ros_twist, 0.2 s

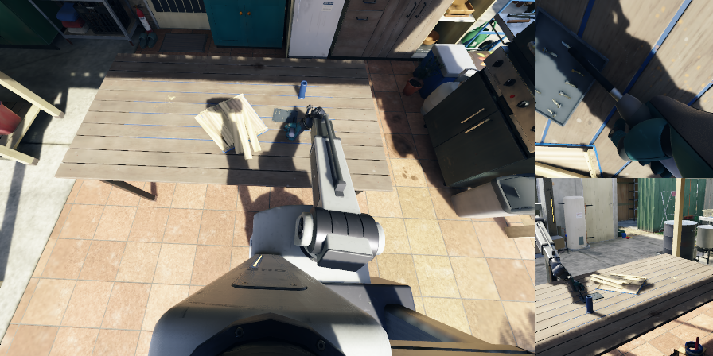R 634 111 36, 14 97 -22, -14 -20 -97, 0, tips 36 65 102, 19 32 74, 5 28 74, -8 26 69, -20 27 70. Base. Camera 9 173 884, 36 1 -93, 3 -100 0

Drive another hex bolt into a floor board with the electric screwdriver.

twist: {linear: {x: 0.000, y: 0.000, z: 0.000}, angular: {x: 0.00, y: 0.00, z: 0.00}}
gripper: {position: 0.000}
thumb: {thumb_x: 0.000, thumb_y: 0.000, thumb_z: 0.000}
index: {index_x: 0.000, index_y: 0.000, index_z: 0.000}
middle: {middle_x: 0.000, middle_y: 0.000, middle_z: 0.000}
ring: {ring_x: 0.000, ring_y: 0.000, ring_z: 0.000}
little: {little_x: 0.000, little_y: 0.000, little_z: 0.000}
cmd_vel: {linear: {x: 0.000, y: 0.000}, angular: {z: 0.00}}
